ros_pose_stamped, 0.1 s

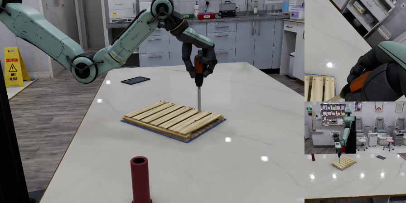R 785 46 198, 4 -3 -100, 87 49 2, 18, tips 19 37 148, 31 73 149, 6 75 149, -14 52 67. Base. Camera 870 -999 445, -23 92 -32, 97 22 -5
pose: {position: {x: 0.7851, y: 0.0461, z: 0.1984}, orientation: {x: 0.505, y: 0.863, z: -0.004, w: 0.024}}
gripper: {position: 0.0184}
thumb: {thumb_x: 0.0186, thumb_y: 0.0366, thumb_z: 0.1481}
index: {index_x: 0.0311, index_y: 0.0727, index_z: 0.1492}
middle: {middle_x: 0.0061, middle_y: 0.0754, middle_z: 0.1492}
ring: {ring_x: -0.0142, ring_y: 0.0522, ring_z: 0.0675}
base: {forward: 0.0000, left: 0.0000, turn_left: 0.000}

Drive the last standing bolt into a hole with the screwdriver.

pose: {position: {x: 0.7856, y: 0.0298, z: 0.1922}, orientation: {x: 0.505, y: 0.863, z: -0.005, w: 0.025}}
gripper: {position: 0.0033}
thumb: {thumb_x: 0.0242, thumb_y: 0.0747, thumb_z: 0.1320}
index: {index_x: 0.0277, index_y: 0.0547, index_z: 0.1422}
middle: {middle_x: 0.0066, middle_y: 0.0548, middle_z: 0.1390}
